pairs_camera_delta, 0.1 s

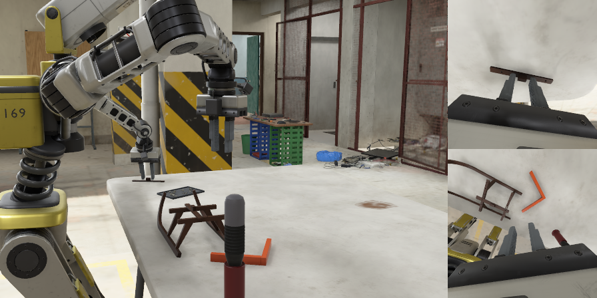R -5 -6 1121, 0 99 16, 85 8 -51, 26. L -309 110 1954, 3 90 44, -99 -2 10, 29. Base. Camera 447, 0 -99 -16

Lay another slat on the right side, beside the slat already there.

R: position x=+0 y=+0 z=+0 rotation rx=+0.1 ry=-0.1 rz=+0.0 | L: position x=+1 y=+4 z=+2 rotation rx=+0.0 ry=+0.1 rz=+0.0
